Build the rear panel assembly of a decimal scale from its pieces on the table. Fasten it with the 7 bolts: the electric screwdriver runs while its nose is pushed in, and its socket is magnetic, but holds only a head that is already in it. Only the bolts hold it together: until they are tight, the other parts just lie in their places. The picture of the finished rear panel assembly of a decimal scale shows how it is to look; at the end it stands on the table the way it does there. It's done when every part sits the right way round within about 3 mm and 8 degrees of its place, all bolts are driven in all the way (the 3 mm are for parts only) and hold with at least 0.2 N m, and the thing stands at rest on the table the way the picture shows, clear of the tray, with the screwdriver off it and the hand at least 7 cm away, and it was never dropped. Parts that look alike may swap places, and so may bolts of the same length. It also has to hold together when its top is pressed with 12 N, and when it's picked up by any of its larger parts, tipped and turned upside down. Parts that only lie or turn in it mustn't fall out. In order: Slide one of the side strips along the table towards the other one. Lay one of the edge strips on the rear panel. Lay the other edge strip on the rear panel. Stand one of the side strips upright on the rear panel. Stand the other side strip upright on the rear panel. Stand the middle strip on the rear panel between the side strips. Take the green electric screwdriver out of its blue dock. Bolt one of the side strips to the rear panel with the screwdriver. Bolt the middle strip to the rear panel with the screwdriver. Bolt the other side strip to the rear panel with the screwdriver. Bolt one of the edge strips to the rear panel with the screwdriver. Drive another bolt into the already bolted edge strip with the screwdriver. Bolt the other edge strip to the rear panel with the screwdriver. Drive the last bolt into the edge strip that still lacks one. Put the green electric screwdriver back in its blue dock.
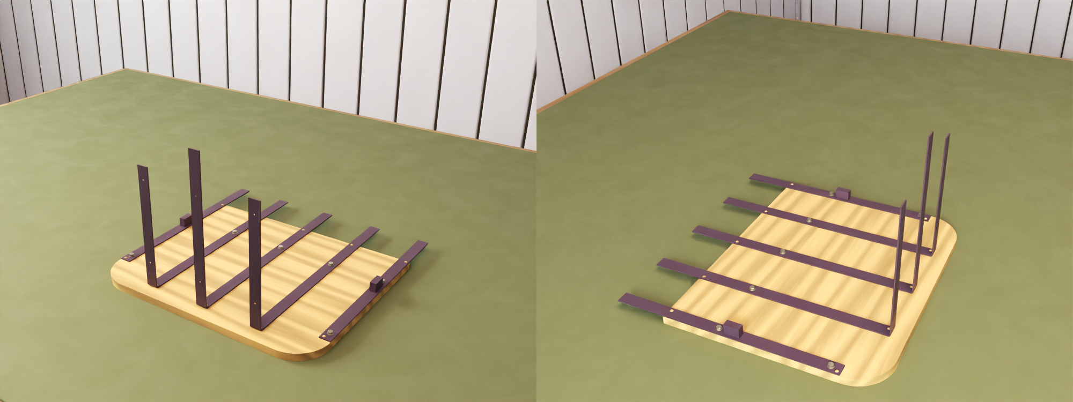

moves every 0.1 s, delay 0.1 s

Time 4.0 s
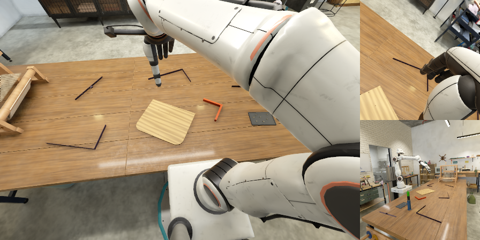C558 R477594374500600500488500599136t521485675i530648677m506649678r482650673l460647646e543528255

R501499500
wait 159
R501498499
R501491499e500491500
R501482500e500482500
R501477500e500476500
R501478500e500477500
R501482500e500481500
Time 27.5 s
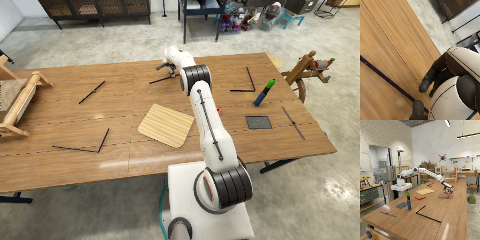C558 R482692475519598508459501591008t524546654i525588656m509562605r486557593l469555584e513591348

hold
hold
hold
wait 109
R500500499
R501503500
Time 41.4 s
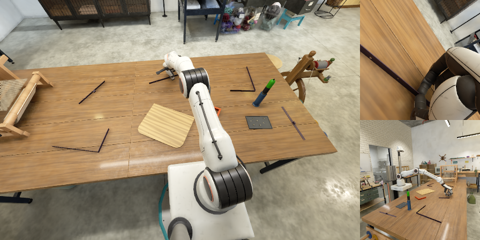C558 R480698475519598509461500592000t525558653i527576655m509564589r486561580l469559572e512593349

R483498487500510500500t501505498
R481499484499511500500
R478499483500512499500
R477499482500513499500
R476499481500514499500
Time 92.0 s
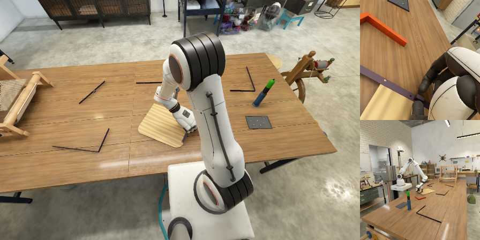C558 R515695359505600500590495457009t524544655i525587657m509563597r486559585l469556578e509548316

Rt500501500m500498505r500499506l500501504
Rm500500503l501500503
Rm500500502r500500503
hold
Rl500500501
hold
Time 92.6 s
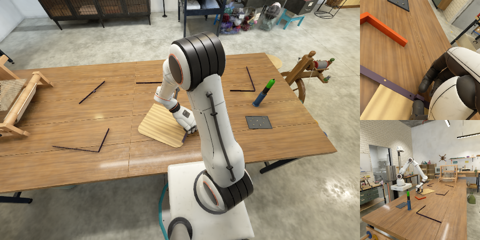C558 R515695359505600500590495457008t524546654i525587657m509562605r486557594l470556584e508548316

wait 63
R500497499
R500495499
R500492499
R501489500
R500485500
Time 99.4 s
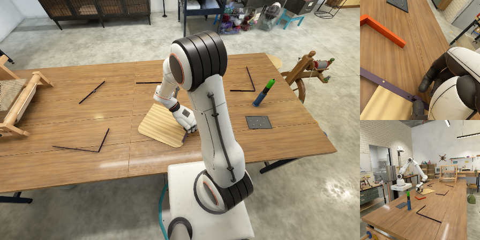C558 R515692359505600500590496457008t524546654i525587657m509562605r486557594l470556585e509546314

R499483501t500499500i499501500
R489485511500501500500
R477490522500502501500
R469494529500503501500
R466494531500503502500
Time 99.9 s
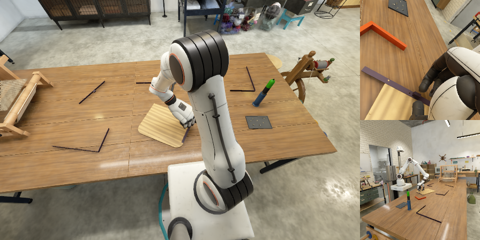C558 R506685367504600500589496454009t524545654i525588657m509562605r486557594l470556585e507548316

R463495531500502502500
R463495531501502502500
R463496532501503502500
R464496532501503503500
R472498525
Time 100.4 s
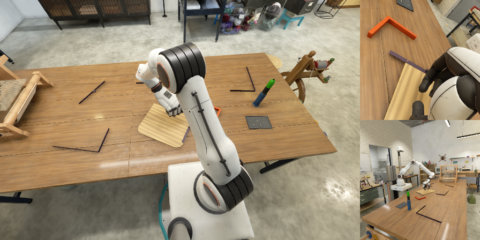C558 R486683384502600499586498450009t524545654i525588657m509562605r486557594l470556585e499560325

R481499516501501502500
R490499508
hold
hold
hold
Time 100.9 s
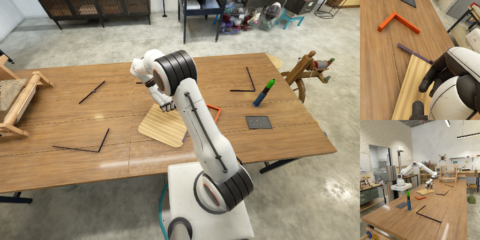C558 R480682388501600500586499449009t524545655i525588657m509562605r486557594l470556585e497564327

hold
hold
B501503500
B504509500
B507516500
B510523500
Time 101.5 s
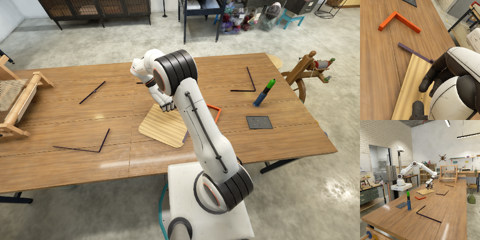C557 R481681389500600500585500448009t524545654i525588657m509562605r486557594l470556585e495563328

B512529500
B514535499
B517541499
B519546500
B521551500
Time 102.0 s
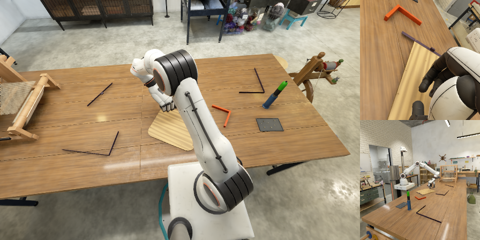C557 R476683391500600500585500448009t524545654i525588657m509562605r486557594l470556585e489565330

B523554500
B525558499
B525561499
B526564499
B528566500
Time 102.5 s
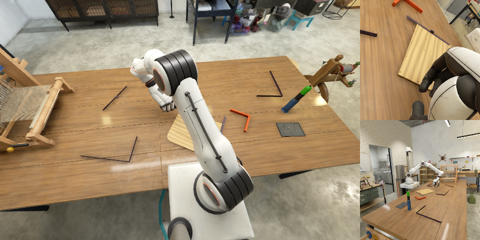C558 R473679393500600500585500448009t524545654i525588657m509562605r486557594l470556585e485561333

B528567500
B528568500
B528568499
B527564499
B526563499
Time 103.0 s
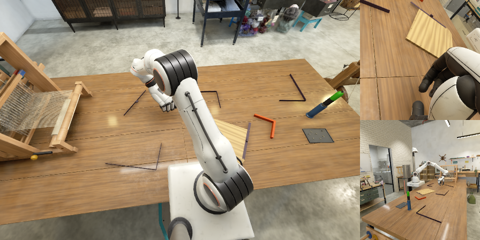C558 R474681388501600500585500448009t524545654i525588657m509562605r486557594l470556585e486563328

B525561500
B525559500
B523555500
B522552499
B519546499
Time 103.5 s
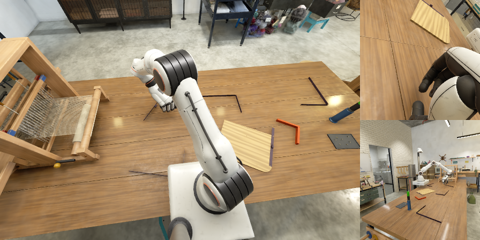C558 R477678388500600500586500448009t524545655i525588657m509562605r486557594l470556585e490560327

B517541500
B515535500
B513530500
B509523500
B507517500
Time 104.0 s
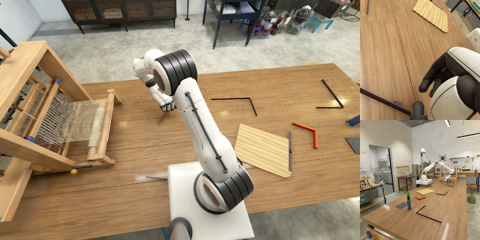C558 R483681388501600500586499449009t524545655i525588657m509562605r486557594l470556585e499563327

B504510500
hold
hold
hold
hold
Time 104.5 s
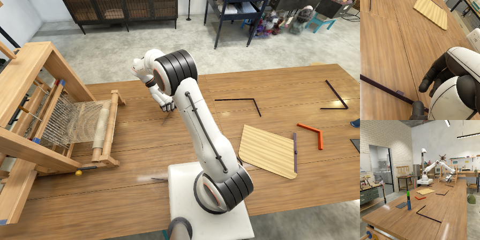C558 R483680389500600500585500448009t524545654i525588657m509562605r486557594l470556585e499562328

hold
hold
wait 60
R501501499
R503509497
R504518496
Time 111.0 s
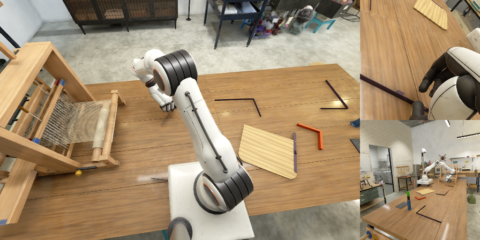C558 R482681389500600500585500448009t524545655i525588657m509562605r486557594l470556585e498563328

R504523496
R503522497500499501500
R501518497
R500512499
R498506501
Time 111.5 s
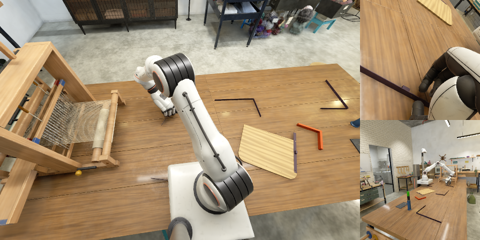C558 R483693388500600500586500448009t524545655i525588657m509562605r486557594l470556585e496567330

R497502502
R496500503
R495499503
R495498502
R495498502
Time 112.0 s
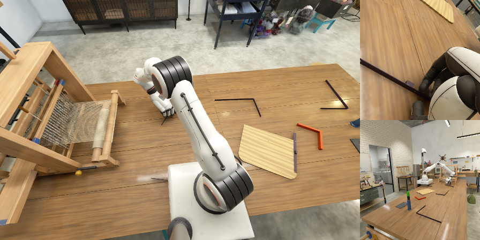C558 R481694389500600500586500449009t524545655i525588657m509562605r486557594l470556585e495570331

R496499501
hold
R499499500
hold
hold
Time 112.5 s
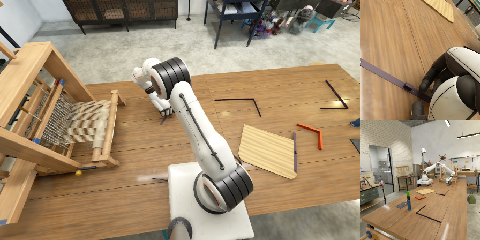C558 R479694390500600500586500449009t524545654i525588657m509562605r486557594l470556585e494571332

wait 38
R503499499
R505499498
R507499497
R509499498
R510499502
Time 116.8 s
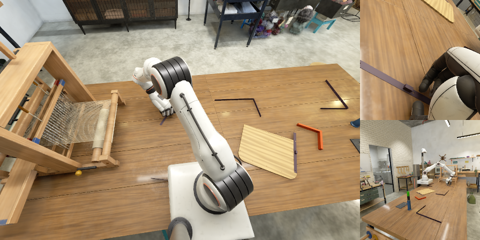C558 R481694389500600500586500449009t524545654i525588657m509562605r486557594l470556585e496569331

R509499507
R507499509500501499500
R506500508
R505502505
R503503503
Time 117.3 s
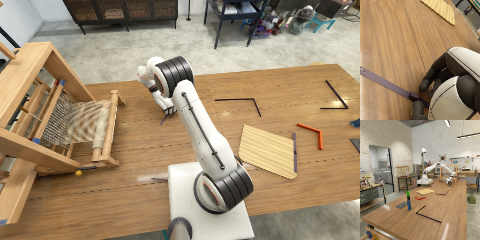C558 R485694393501600500585499448009t524545654i525588657m509562605r486557594l470556585e497571334

R502503501
hold
hold
Rt500501500i500499500
Rt500506500i501494500
hold
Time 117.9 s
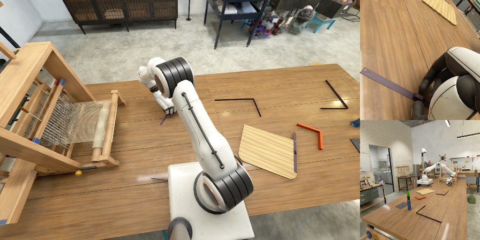C558 R485695394501600500585499448008t524545655i525588657m509562605r486557594l470556585e497572334

Ri501494499
Rt500502500i500494499
Rt500502500i500495500
Rt500503500i500495500
Rt500504500i500499500
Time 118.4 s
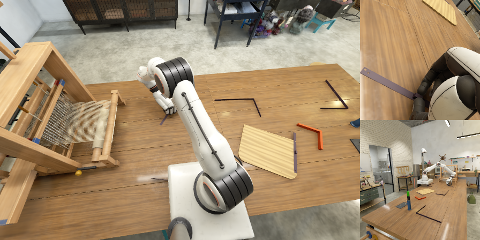C558 R485695394501600500585499448000t524552655i526579657m509562605r486557594l470556585e497572334

Rt500499500
Rt501502498i501496498m500500499r500500498l500500499
Rt501505497i502492496m500500496r500500496l500500496
Rt501508496i502491495m500500495r500500496l501501496
Rm500500495r500500496l501501496
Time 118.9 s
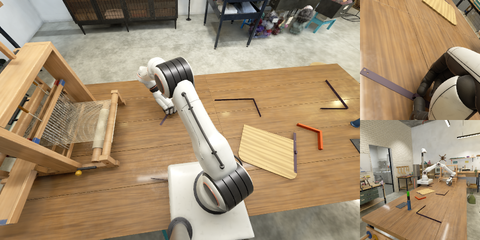C558 R485695394501600500585499448000t525553654i527577656m509562602r486557591l470556582e497572334

Rt501509496i501492496m500500495r500500496l501501497
Rt501508497m500500496r500500496l500501497
Rm500500496r500501496l500501497
Rm500500496r499501496l500501497
Rm500500496r499501496l500501497
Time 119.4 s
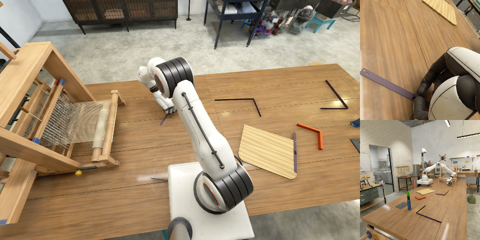C558 R485695394501600500585499448000t524553654i526577657m509562595r486558585l470558577e497572334

Rm500500496r499501496l500501497
Rm500501497l500501497
Rm500502498r500502498
hold
Rm500501499r500502499
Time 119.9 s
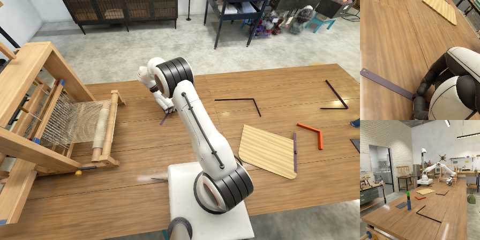C558 R485695394501600500585499448000t524553654i526577657m509564589r486561580l469560572e497572334

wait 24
R501497499
R501492499
R502486500500499500500
R505480501500497500500
R509479502500494500500
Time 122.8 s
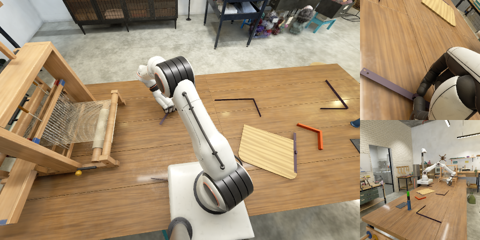C558 R486691394501600500586499449000t524553654i526577657m509564589r486561580l469560572e498569332

R515487504500490500500
R521494506501486499500
R524498506501484499500
R525498507500482499500
R525498506500482499500
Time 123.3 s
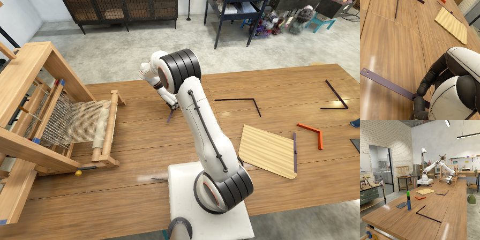C558 R495687397501600500596499471000t524553654i526577657m509564589r486561580l469560572e503561329

R525497506500483499500
R526497506500483499500
R525498505500483499500
R525498504500483499500
R526498504499482499500
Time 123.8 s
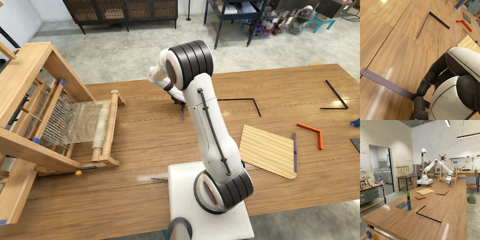C558 R509686401501600499600499504000t524553654i526577657m509564589r486561580l469560572e509553325

R526498503499483500500
R526498502499483500500
R526497502499482500500
R526497502499483500500
R527497501499483500500
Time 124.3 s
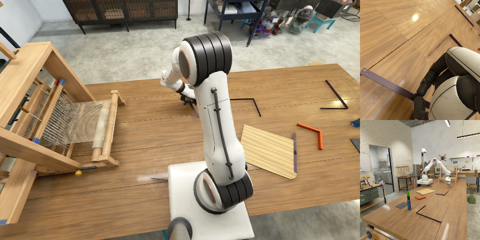C558 R522686403502600496593500536000t524553654i526577657m509564589r486561580l469560572e518546320

R528496499498483500500
R527496498499483500500
R528496498499483501500
R528497496499483501500
R527497495499483501500
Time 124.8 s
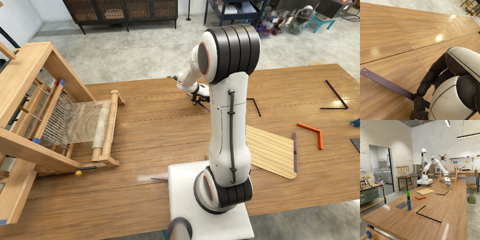C558 R537684402502600493576503565000t525553654i526577657m509564589r486561580l469560572e528540314

R526497494499483501500
R526498493499483501500
R526498492499484501500
R526498490499483501500
R527497489499483501500
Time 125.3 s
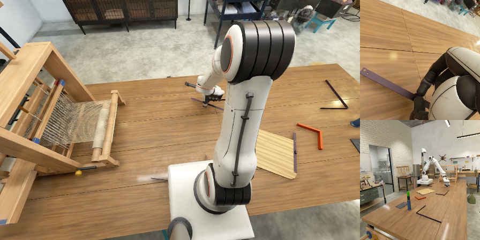C558 R551684399503600491551507586000t525553654i526577657m509564589r486561580l469560572e537536309

R527498487500483501500
R525499487500483501500
R524499486499484501500
R524499485499483501500
R523500484500483502500
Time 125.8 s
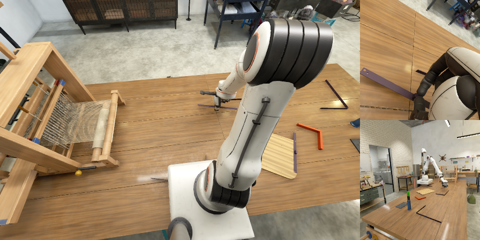C558 R564684392504599490520509598000t525553654i526577657m509564589r486561580l469560572e546534303

R522500482500483502500
R521500482500484502500
R521501481500483502500t502508497
R521501480500483502500
R520500478500484502500
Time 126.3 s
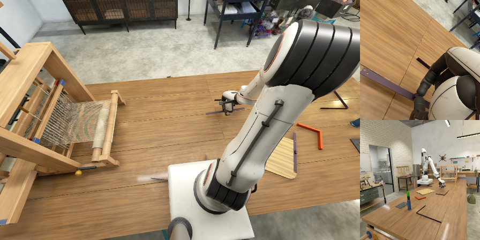C558 R574687382504600492487509599000t525553654i526577657m509564589r486561580l469560572e553537300

R519500477500483502500
R518500477500483502500
R517501477501483502500
R516501477501483502500
R515501477500483503500t501508496
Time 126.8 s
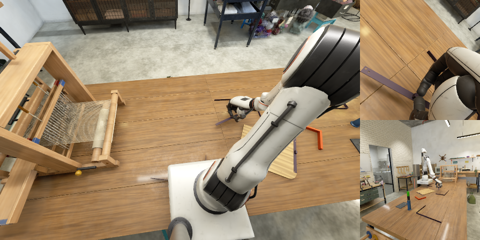C558 R584687370503600496455505589000t525554654i526577657m509564589r486561580l469560572e561539297

R514500477500483503500
R514500477501483502500
R513499477501483502500
R513498477501483502500
R512498478501484502500
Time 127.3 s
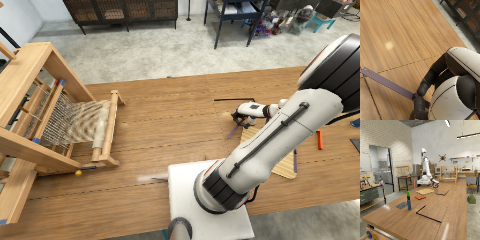C558 R591687357500600500429500570000t525554654i526577657m509564589r486561580l469560572e570542296

R511499479500484502500
R509501481500485502500
R507505485500487502500
R504512491500492501500
R502516495499495501500
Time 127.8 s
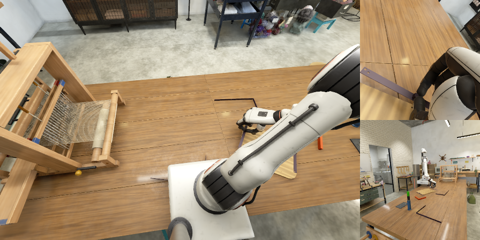C558 R596688347496600502413495548000t525554654i526577657m509564589r486561580l469560572e577546297

R500514498499498500500
R499509500
R498504500
hold
hold
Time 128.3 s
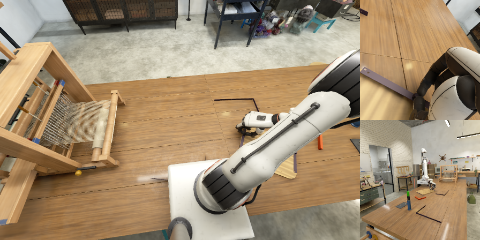C558 R596694346496600501411495546000t525554654i526577657m509564589r486561580l469560572e580549299

hold
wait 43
R499501500500499500500
R499504502499498500500
R499504502499498500500
hold
